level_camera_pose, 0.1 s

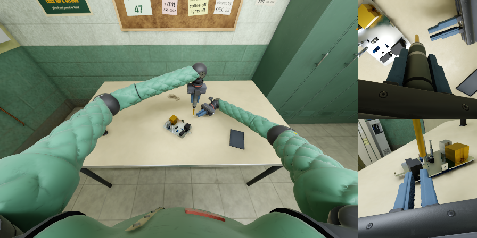R 151 663 642, -81 6 -58, -58 0 81, 11. L 107 514 630, 0 100 3, 100 0 1, 29. Base. Head -1 47. Camera 732, 0 74 67, 100 0 0
R538666411419506442442500581011 L527628408500600503600500501029 B500500500 E500500

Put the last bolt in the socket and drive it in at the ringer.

R546661410419506442442500581031 L519628409500600503600500501000
